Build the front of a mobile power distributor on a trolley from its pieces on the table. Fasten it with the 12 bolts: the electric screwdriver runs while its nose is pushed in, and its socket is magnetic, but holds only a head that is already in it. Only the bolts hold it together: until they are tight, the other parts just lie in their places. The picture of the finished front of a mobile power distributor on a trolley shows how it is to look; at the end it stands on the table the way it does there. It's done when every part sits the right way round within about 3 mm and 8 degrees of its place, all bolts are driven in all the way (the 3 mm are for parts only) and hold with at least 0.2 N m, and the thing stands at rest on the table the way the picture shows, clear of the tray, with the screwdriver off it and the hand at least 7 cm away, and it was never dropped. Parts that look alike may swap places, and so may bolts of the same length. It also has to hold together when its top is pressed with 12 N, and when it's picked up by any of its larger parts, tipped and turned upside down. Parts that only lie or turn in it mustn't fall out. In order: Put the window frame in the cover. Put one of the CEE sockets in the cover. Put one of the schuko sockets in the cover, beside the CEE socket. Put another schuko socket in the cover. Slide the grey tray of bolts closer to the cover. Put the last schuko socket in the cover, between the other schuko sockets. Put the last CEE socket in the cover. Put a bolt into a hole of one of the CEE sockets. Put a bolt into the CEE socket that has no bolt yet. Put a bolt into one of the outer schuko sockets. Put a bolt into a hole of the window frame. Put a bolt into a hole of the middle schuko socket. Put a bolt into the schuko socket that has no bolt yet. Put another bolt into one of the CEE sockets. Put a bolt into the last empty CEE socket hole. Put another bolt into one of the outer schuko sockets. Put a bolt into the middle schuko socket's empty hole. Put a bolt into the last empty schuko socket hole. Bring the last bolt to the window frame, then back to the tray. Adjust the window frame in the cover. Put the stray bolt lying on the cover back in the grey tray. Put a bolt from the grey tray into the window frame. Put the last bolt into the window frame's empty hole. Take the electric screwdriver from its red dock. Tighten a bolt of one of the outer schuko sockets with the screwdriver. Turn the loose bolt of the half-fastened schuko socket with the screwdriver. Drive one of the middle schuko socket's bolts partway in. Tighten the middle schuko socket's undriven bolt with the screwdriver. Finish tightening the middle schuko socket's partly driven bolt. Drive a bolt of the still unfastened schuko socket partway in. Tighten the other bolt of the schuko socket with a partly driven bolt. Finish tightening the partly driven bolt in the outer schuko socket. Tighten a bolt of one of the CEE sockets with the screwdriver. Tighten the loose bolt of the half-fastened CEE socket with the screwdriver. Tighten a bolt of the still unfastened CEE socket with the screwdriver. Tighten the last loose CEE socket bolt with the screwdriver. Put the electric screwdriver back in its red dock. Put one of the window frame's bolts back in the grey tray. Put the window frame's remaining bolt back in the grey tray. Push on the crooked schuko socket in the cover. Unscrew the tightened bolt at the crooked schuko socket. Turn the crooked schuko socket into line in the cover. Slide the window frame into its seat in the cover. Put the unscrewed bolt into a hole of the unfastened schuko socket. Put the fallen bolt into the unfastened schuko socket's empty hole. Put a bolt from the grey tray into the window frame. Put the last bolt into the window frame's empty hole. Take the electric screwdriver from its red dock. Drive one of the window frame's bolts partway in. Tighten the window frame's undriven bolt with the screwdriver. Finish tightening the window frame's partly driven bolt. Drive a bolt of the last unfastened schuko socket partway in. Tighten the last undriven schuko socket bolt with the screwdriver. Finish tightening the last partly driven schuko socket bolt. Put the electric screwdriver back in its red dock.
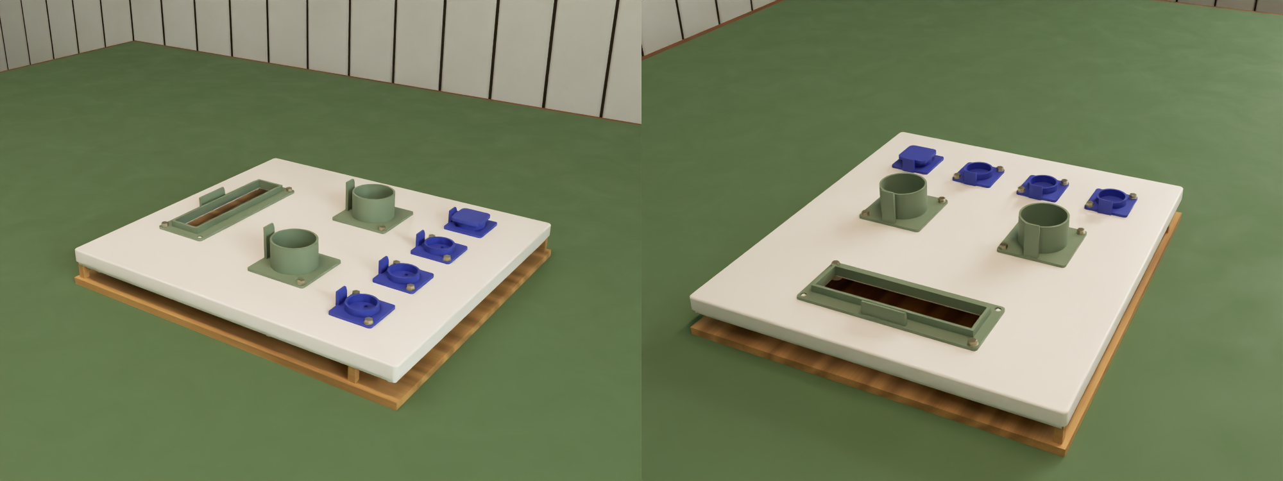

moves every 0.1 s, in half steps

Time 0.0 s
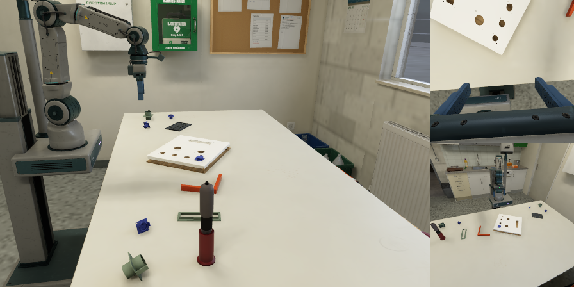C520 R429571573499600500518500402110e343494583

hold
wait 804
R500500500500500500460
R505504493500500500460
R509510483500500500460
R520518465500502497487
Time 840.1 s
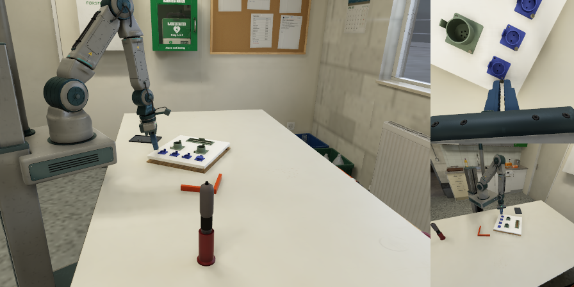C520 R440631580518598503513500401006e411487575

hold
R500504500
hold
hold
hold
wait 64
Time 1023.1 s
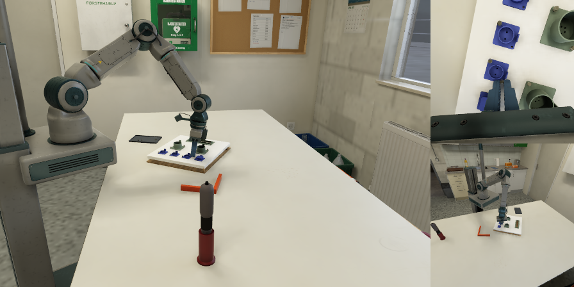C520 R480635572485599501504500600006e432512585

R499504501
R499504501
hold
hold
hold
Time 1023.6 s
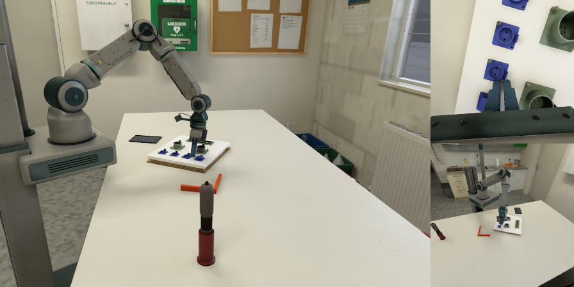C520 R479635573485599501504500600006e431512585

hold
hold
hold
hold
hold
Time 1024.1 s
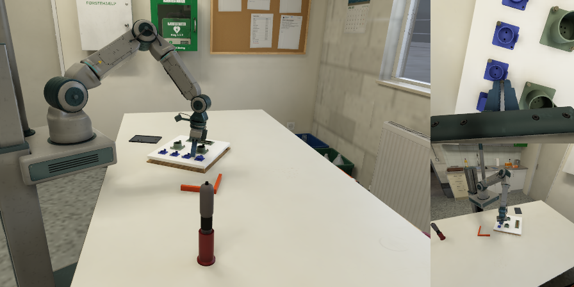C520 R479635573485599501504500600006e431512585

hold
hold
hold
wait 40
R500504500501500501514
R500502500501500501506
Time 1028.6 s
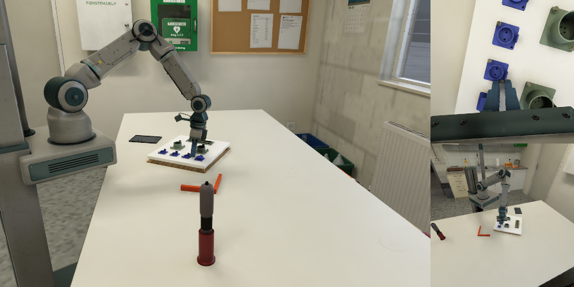C520 R479635573485599501504500600009e432513585

R500500500500500500500
hold
hold
hold
hold
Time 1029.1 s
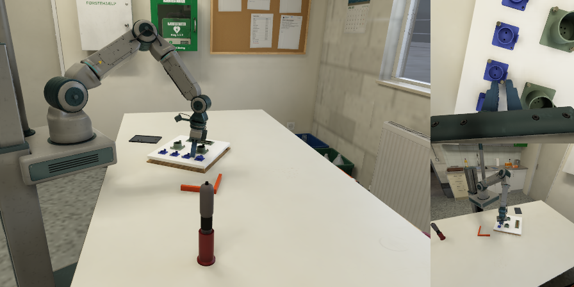C520 R479636573485599501504500600012e432513585

hold
hold
hold
hold
hold
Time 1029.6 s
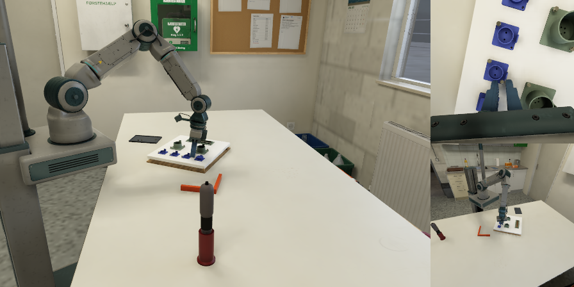C520 R479636573485599501504500600012e432513585

hold
hold
hold
hold
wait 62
R500498500
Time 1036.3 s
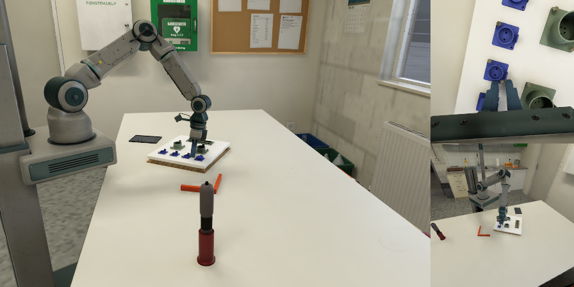C520 R479636573485599501504500600012e432513585

R500496500
R500492500
R500488500
R497480503
R493474510504498502500
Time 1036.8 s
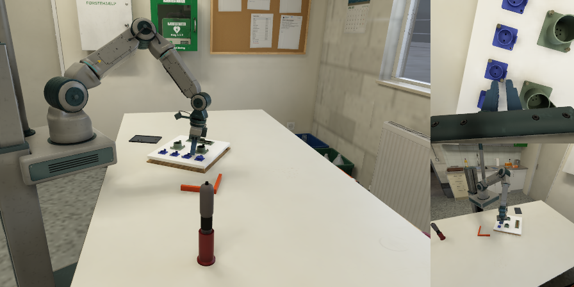C520 R479632573485599501504499600012e430511585

R481468523508494503500
R469466537514492506503
R452470558520488506500
R439474573527484508500
R432478579529482508495
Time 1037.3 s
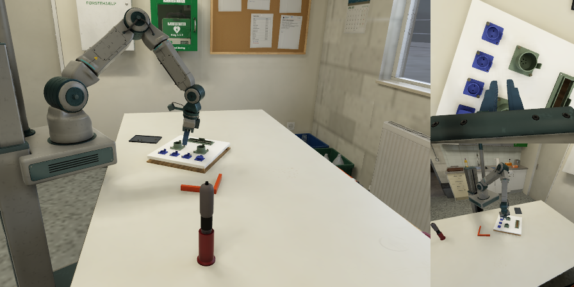C520 R468625587479596516494482598012e425502581

R432480582531482507500
R432482585534484504500
R429484585535484503500
R427488583537484499500
R427490586538482494500
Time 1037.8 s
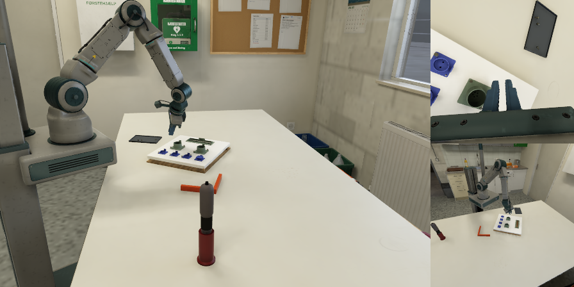C520 R451621606473589538481457588010e422495576

R429490585540484490500
R427492583542484486500
R430494581543484479500e497498500
R435496579544486471500
R438500574544488459500
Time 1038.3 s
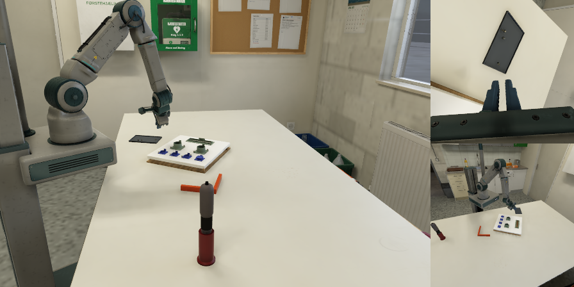C520 R431619630481572567457432560010e421493575

R442504561542490451500e465518554
R454508545535492441500
R468514530527494435500
R480522513520496430500
R487530498513498428500
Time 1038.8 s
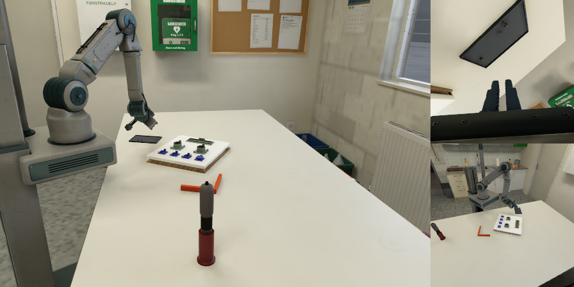C520 R422623638510555583421454541010e408501592

R492540486507500428500e420582593
R495544477501502434500e399598596
R498544477498502445500e392602583
R499540482497502459500e407592561
R502532487498502474500e436570537
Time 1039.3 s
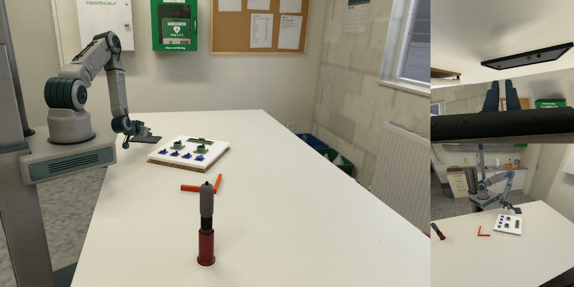C520 R421633634534545583409494541010e385523613

R503520494501502486500e461544520
hold
hold
hold
hold
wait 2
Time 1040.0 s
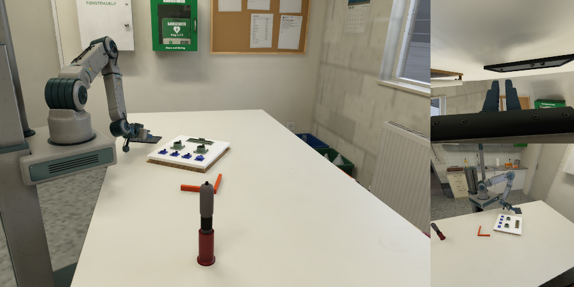C520 R421636633537543582409500541010e380529615

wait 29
R504504504e490506504
R508508512e483512505
R512514525e474518507
R516518535e467524509
R515518537e463528510
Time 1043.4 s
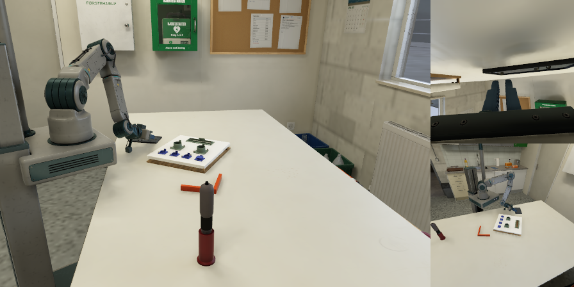C520 R424638638537543583409500541010e376532617

R514518533
R512514525
R509512516
R507508510
R504504507
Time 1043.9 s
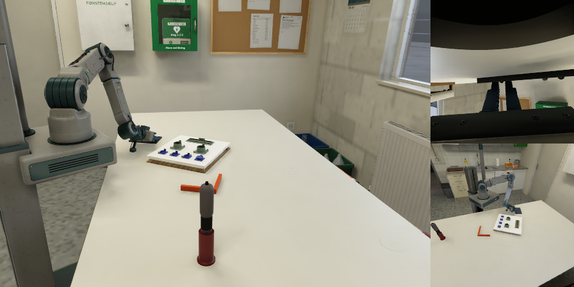C520 R426642644537542583409500541010e373536618

hold
R500500503499498501500
hold
R500500500500500500500
hold
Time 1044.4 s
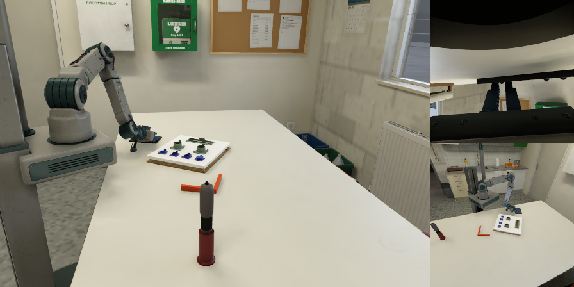C520 R427642645537543582409499541010e374536618

hold
hold
hold
hold
hold
hold
hold
hold
hold
hold
hold
hold
hold
hold
hold
hold
hold
hold
hold
hold
hold
hold
R500500500500500500490
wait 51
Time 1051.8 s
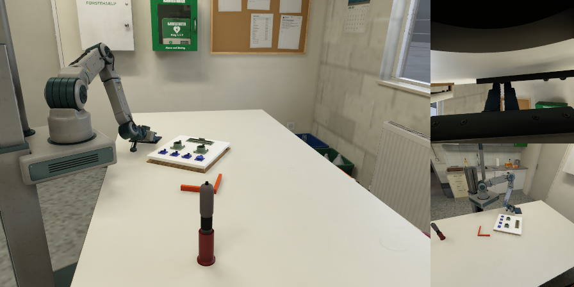C520 R427642645537543583409500541006e374536618

hold
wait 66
R501496499
R503488497
R506476492497504503500
R512468483491508505500
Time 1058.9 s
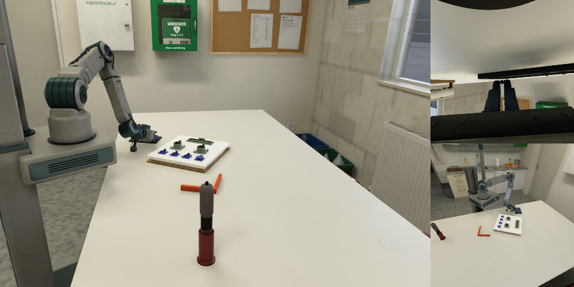C520 R427639644537544582409499542006e374533617

R524460467483516511500
R536458448475526515500
R548458428467536523500
R556462416461542528500
R559468408459546535500
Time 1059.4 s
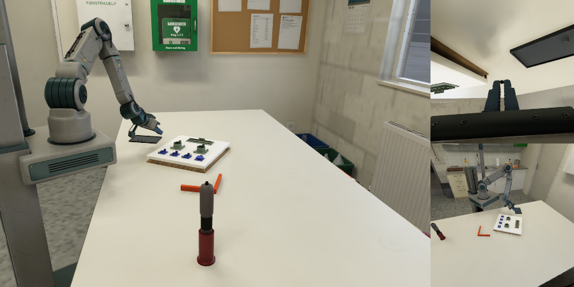C520 R437629630546567558423498563006e378508605

R559478402460548539500
R558484403464546541500
R555486406469544543500
R546488420476538539500
R539490436483532532500
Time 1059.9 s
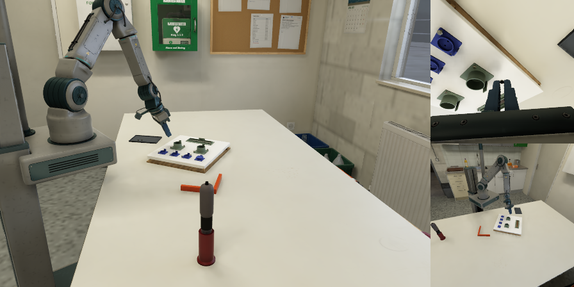C520 R450625606532593519454498589006e402488581

R533494448486528529500e607486404
R532494449487528531500
R535496443489530532500
R534500439492532535500
R534506439494532538500
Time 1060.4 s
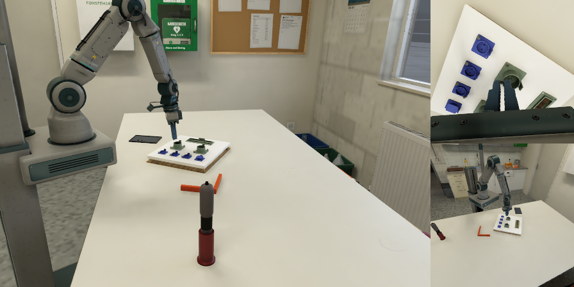C520 R459623591508600502479499598006e427488557

R535516438496534539500
R533526442497532538500
R524534456497524530500
R515534472499516517500
R505530487
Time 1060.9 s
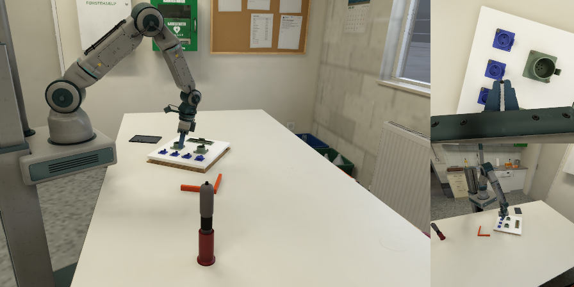C520 R466629579480598502504499600006e445499543

R502520496499502501500
R500510500
hold
hold
hold
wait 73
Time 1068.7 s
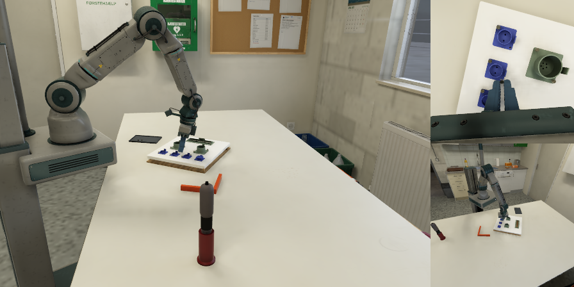C520 R466632578479598501504500600006e447501544

R500502500500500497500
R500506500500500494500
R499506499
R499506499
hold
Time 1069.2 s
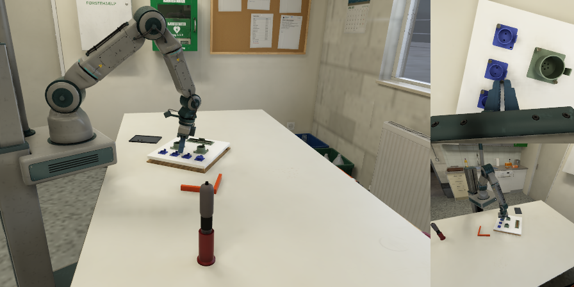C520 R466633578482598501504500600006e446501544

R500504500
R500504500
R499504499
hold
hold
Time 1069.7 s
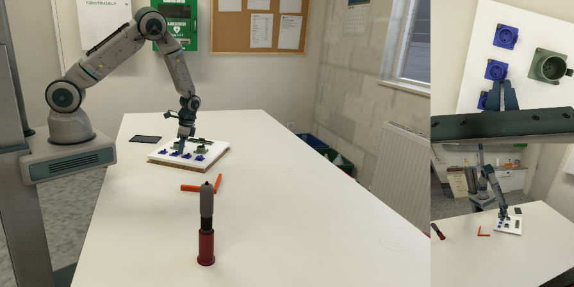C520 R466634578481598501504500600006e447501545

hold
R501500501
hold
R501502501
R500502500
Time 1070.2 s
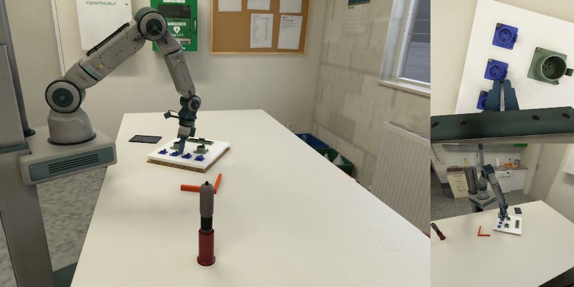C520 R466634578481598501504500600006e447501545

hold
hold
hold
hold
hold
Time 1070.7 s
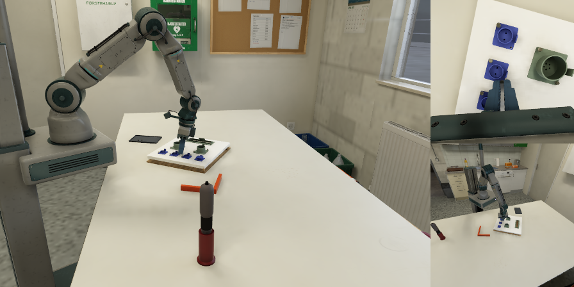C520 R466635578481598501504500600006e447502545

hold
hold
hold
hold
hold
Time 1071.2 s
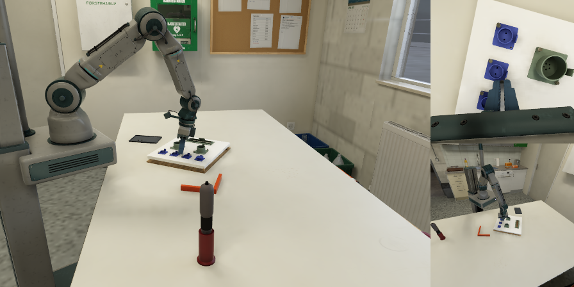C520 R466635578481598501504500600006e447501545

hold
hold
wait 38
R500502500
R501504501
R501504501
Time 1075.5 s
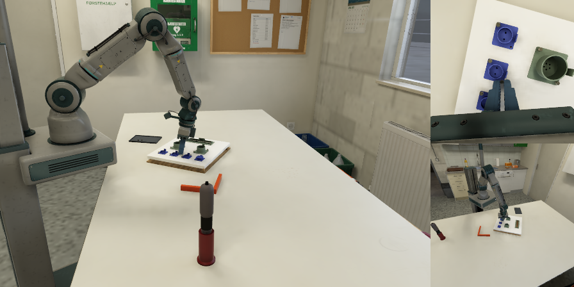C520 R466635578481598501504500600006e447502545

R500504500
R497504500
hold
hold
R499504501
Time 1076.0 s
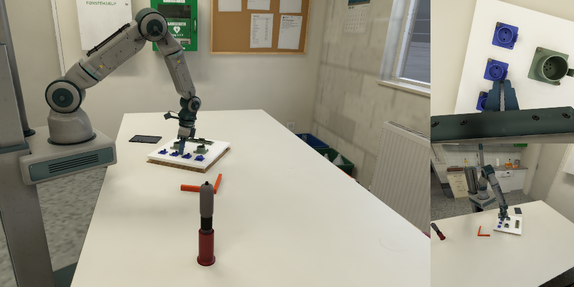C520 R466635578482598501504500600006e447502545

hold
hold
hold
hold
hold
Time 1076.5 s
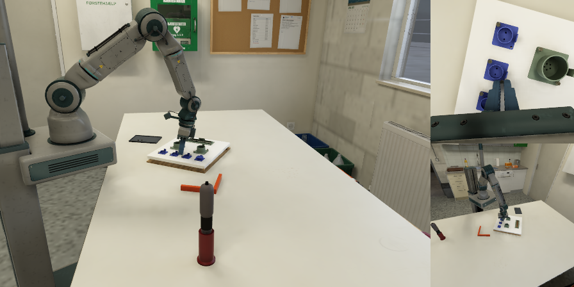C520 R466635578482598501504500600006e447502545

hold
hold
hold
hold
hold
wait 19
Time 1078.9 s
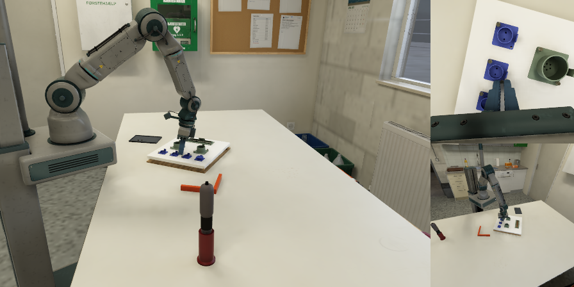C520 R466635578482598501504500600006e447502545

hold
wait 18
R499504501500498500514
R499502501500498500506
R499502501500500500500
hold
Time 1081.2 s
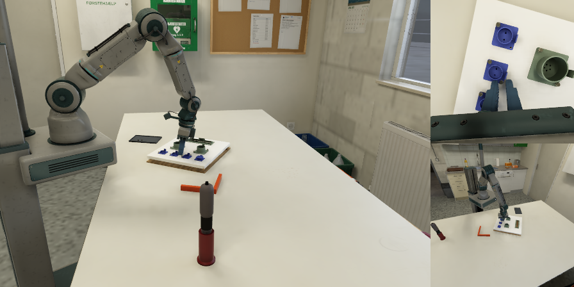C520 R466636578482598501504500600012e447502545

hold
hold
hold
hold
hold
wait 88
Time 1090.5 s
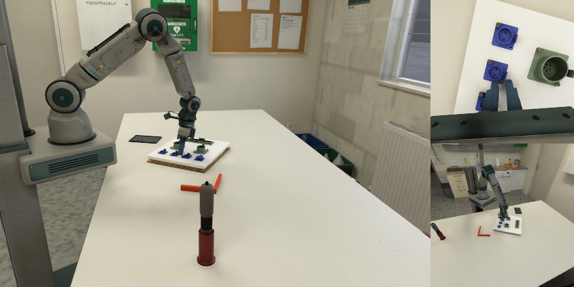C520 R466636578482598501504500600012e447502545

hold
hold
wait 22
R500498500
R500494500
R501490499
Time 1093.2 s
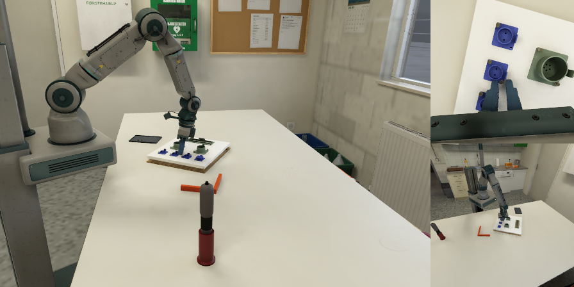C520 R466635578481598501504500600012e447502545

R500484500501498499500
R497476503500496497500
R491468511500488492500
R482464522501476483500
R472466534504464475503
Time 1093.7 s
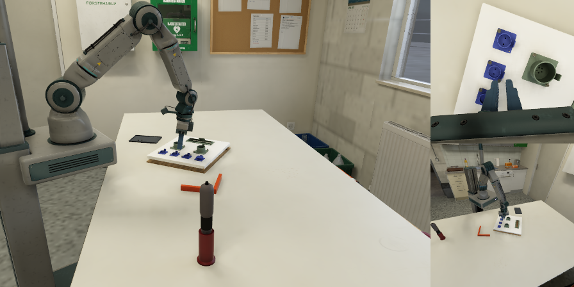C520 R464629580488599500495499600012e441496546

R464470547507452466500
R458478555511444462496
R455486560516442461500
R455494558517446465500
R457498551518454470500
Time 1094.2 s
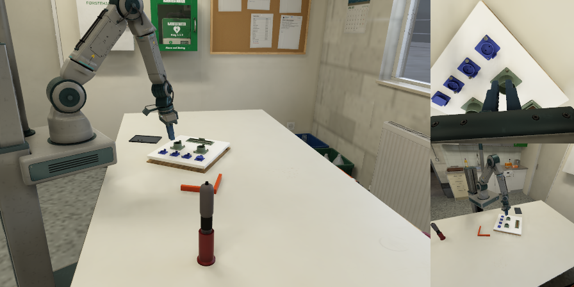C520 R454624594517598512449498586011e421485562

R460502545518458475500
R457502548519458477500
R451502556526450476500
R442502564534442474500
R435504565539440475500
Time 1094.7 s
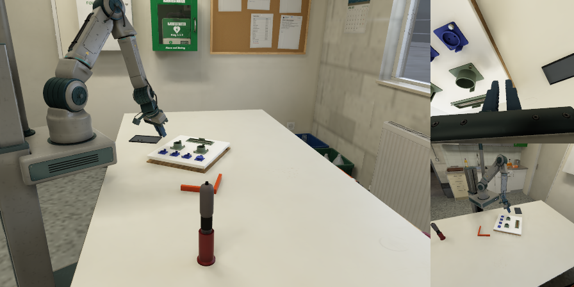C520 R441625607526587543417498556011e399489584

R432508562542438478500e481566577
R428514561543438485500e485592590
R424518559544438489500e482618598
R423526555544440495500e479640598
R427532548543444499500e474652587
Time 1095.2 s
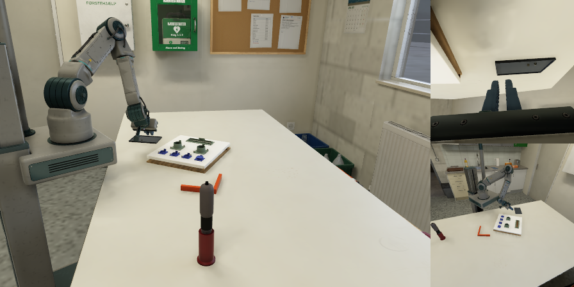C520 R423628623503560580400499504011e393514607

R439534537535454503500e485634563
R452532525527466505500
R471524513517478503500
R486518505510488502500
hold
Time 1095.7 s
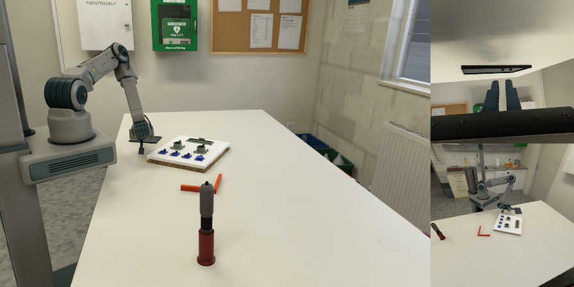C520 R412635629478543588403500476011e393536616

hold
R500500500
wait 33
R500502503
R498504510
R495508521
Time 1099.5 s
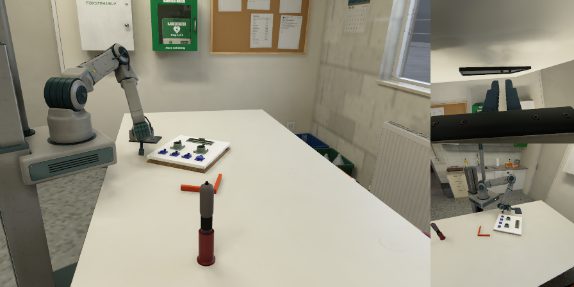C520 R412636630478542588403499476011e393537616

R492512532
R490516539499498499500
R490518536
R492516529
R493514522
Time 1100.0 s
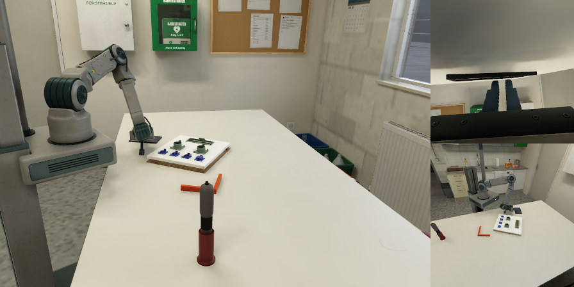C520 R410640639477543587403500475011e389538617

R497510517
R500508511e486512505
R500504506e480512505
hold
hold
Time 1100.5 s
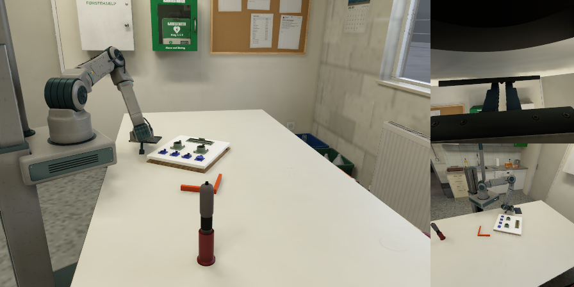C520 R409642641477543587403500475011e386540618

hold
hold
hold
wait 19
R500500500500500500489
hold
